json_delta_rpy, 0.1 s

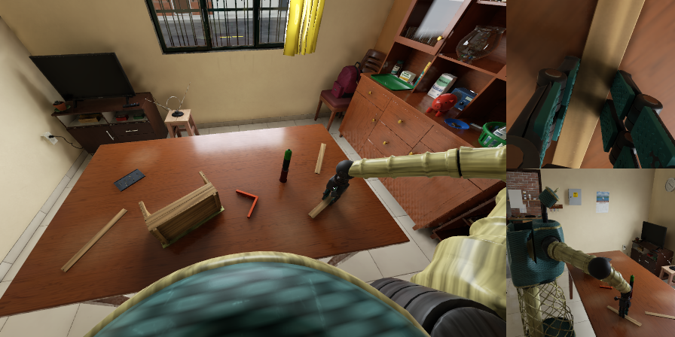R 563 -511 28, 0 0 -100, 88 48 0, 31. Base. Head -10 48. Camera 128 -16 834, 66 -12 -74, -18 -98 0

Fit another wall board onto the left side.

{"arm": {"position": {"x": -0.2, "y": 9.4, "z": 12.8}, "grip": 0.25}}
